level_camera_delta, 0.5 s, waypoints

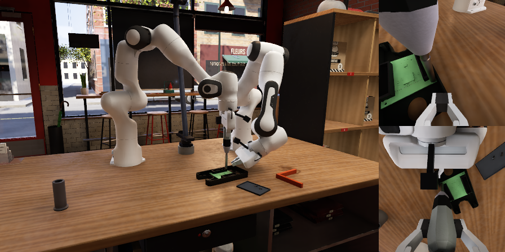R 177 254 1176, 0 100 0, 4 0 -100, 33. L 219 410 1196, -86 51 -3, -3 0 100, 0. Camera 451, 0 18 98, 100 0 0

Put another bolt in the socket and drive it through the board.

R497501500500501500467 L500503500500501500500
